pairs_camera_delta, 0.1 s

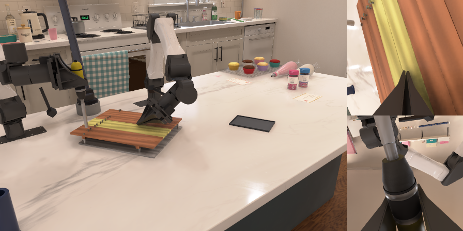R -281 -104 926, 95 -17 26, -30 -31 90, 32. L -117 23 1017, -71 71 -4, 59 63 50, 2. Camera 1209, -3 -93 -37

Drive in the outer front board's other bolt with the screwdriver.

R: position x=+2 y=+0 z=+6 rotation rx=+0.8 ry=-0.1 rz=+0.8 grip=-10 | L: position x=+0 y=+0 z=+0 rotation rx=+0.1 ry=+0.0 rz=-0.1
